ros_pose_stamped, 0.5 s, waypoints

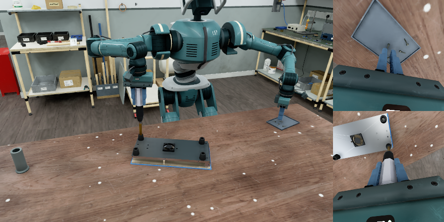R 398 -393 223, 0 0 -100, -35 -94 0, 29. L 388 351 35, 1 1 -100, 68 -73 0, 9. Base. Camera 1293 -551 656, -85 26 -47, 29 96 1
right_pose: {position: {x: 0.3984, y: -0.3935, z: 0.2231}, orientation: {x: 0.984, y: -0.177, z: 0.001, w: 0.002}}
right_gripper: {position: 0.0292}
left_pose: {position: {x: 0.3882, y: 0.3506, z: 0.0347}, orientation: {x: -0.931, y: -0.365, z: -0.005, w: 0.002}}
left_gripper: {position: 0.0087}
base: {forward: 0.0000, left: 0.0000, turn_left: 0.000}

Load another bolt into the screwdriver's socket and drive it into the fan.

right_pose: {position: {x: 0.3983, y: -0.3934, z: 0.2192}, orientation: {x: 0.984, y: -0.177, z: 0.003, w: 0.001}}
right_gripper: {position: 0.0002}
left_pose: {position: {x: 0.3879, y: 0.3510, z: 0.0359}, orientation: {x: -0.931, y: -0.365, z: -0.006, w: 0.001}}
left_gripper: {position: 0.0100}
